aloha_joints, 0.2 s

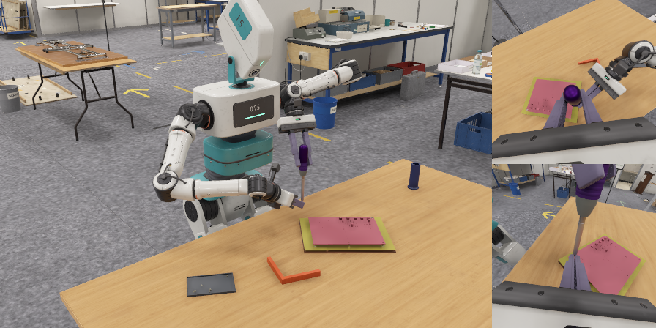R joints 48 45 -58 100 -72 60 -60, 430 -29 117, -8 83 -55, 100 9 0, 2. L joints 116 23 -95 122 -101 73 -101, 434 -17 277, 52 -24 -82, -42 -91 0, 32. Torso joints 331. Base. Camera 1537 -1152 925, -72 57 -38, 63 78 -2
[2.030, 0.395, -1.664, 2.121, -1.758, 1.272, -1.765, 0.25, 0.833, 0.779, -1.013, 1.750, -1.249, 1.042, -1.055, 0.01, 0.331, 0.000, 0.000, 0.000]

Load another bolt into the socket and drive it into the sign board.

[2.032, 0.385, -1.665, 2.118, -1.759, 1.280, -1.743, 0.00, 0.831, 0.780, -1.011, 1.750, -1.245, 1.042, -1.058, 0.00, 0.331, 0.000, 0.000, 0.000]
